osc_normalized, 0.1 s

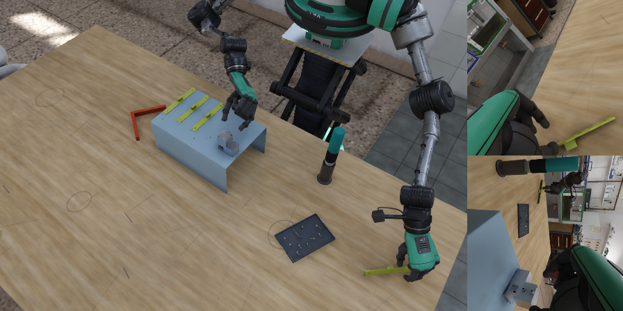R 539 -14 210, 76 -1 -66, 2 100 1, 29, tips 15 17 124, 15 77 125, 6 44 74, -10 40 66, -21 40 59. L 577 570 37, 0 0 -100, -67 -74 0, 11, tips 15 -28 124, 15 -65 125, 6 -43 74, -10 -40 66, -21 -39 59. Base. Camera 1150 442 1013, -50 -37 -78, -59 81 -1

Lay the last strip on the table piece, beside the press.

[0.000, 0.000, 0.000, 0.000, 0.000, 0.000, 0.40, 0.000, 0.000, 0.000, 0.000, 0.000, 0.000, 0.000, 0.000, 0.000, 0.000, 0.000, 0.000, 0.000, 0.000, 0.000, -0.025, -0.016, -0.007, 0.000, 0.000, 0.000, 0.77, 0.000, 0.000, 0.000, 0.000, 0.000, 0.000, 0.000, 0.000, 0.000, 0.000, 0.000, 0.000, 0.000, 0.000, 0.000, 0.000, 0.000, 0.000]
